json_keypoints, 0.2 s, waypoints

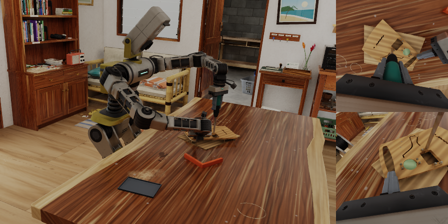R 444 -15 46, -41 70 -58, 86 51 0, 0. L 509 115 187, 1 0 -100, -43 -91 0, 32. Base. Camera 888 -1469 669, -37 88 -31, 91 41 6
{"right": {"points": [493.6, -99.5, 115.3, 435.4, -20.2, 45.8, 452.6, -10.1, 45.9]}, "left": {"points": [508.1, 114.5, 306.7, 497.7, 91.1, 186.7, 519.8, 138.1, 186.8]}, "base": [0.0, 0.0, 0.000]}

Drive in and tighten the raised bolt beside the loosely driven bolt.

{"right": {"points": [493.9, -99.2, 114.5, 435.7, -20.1, 44.8, 452.9, -9.9, 44.9]}, "left": {"points": [508.8, 115.0, 302.2, 504.8, 105.5, 182.2, 513.3, 123.6, 182.2]}, "base": [-0.1, 0.0, 0.000]}
